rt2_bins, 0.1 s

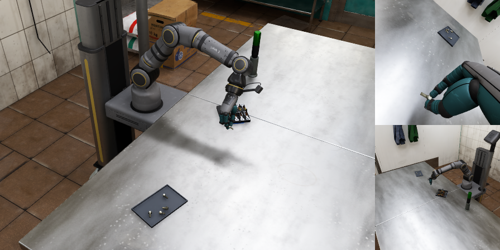R 534 -132 71, 13 0 -99, -20 -98 -3, 0, tips 12 29 104, 13 47 106, 6 37 60. Base. Camera 996 -1187 949, -41 68 -61, 85 52 1

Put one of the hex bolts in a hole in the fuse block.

0 128 128 128 128 128 128 253 128 128 128 128 128 128 128 128 128 128 131 128
